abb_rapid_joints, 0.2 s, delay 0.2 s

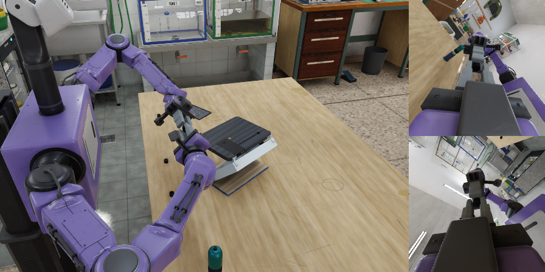R joints 87 65 87 125 11 -35 46, 409 -12 301, 0 100 0, -71 0 -71, 18. L joints 126 57 45 125 51 -43 -72, 410 17 301, 0 -100 0, -71 0 71, 23. Torso joints 681. Base. Camera 292 -844 827, 17 82 -55, 98 -22 -1
T_ROB_R: MoveAbsJ [86.5,64.9,87.4,125.2,10.6,-34.6,46.5], vmax, fine, tool0;
T_ROB_R: g_MoveTo 17.8;
T_ROB_L: MoveAbsJ [125.7,57.2,45.0,125.2,50.5,-43.1,-71.5], vmax, fine, tool0;
T_ROB_L: g_MoveTo 23.3;
Set_torso [681.1];
Set_base [0.0,0.0,0.0];

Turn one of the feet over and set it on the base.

T_ROB_R: g_MoveTo 11.9;
T_ROB_L: MoveAbsJ [124.9,56.5,45.9,125.2,51.2,-42.3,-72.5], vmax, fine, tool0;
